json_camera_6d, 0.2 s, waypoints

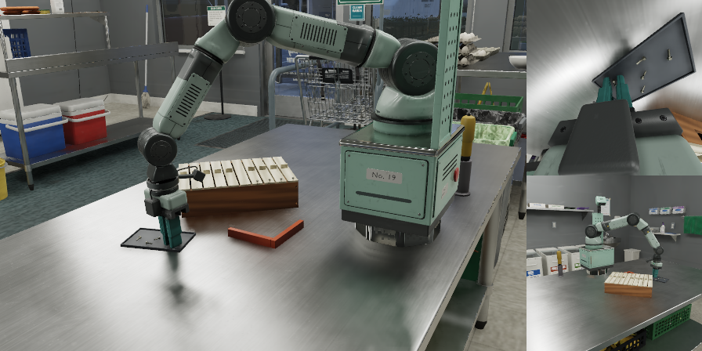R -206 147 1167, 8 93 36, -73 -19 66, 12. Camera 513, -3 -95 -31
{"arm": {"position": [-0.206, 0.147, 1.167], "rotation": [-0.678, 0.317, -0.663, -0.731, -0.192, 0.655], "gripper": 0.012}}

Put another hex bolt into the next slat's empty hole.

{"arm": {"position": [-0.206, 0.147, 1.167], "rotation": [-0.678, 0.317, -0.663, -0.731, -0.191, 0.655], "gripper": 0.000}}
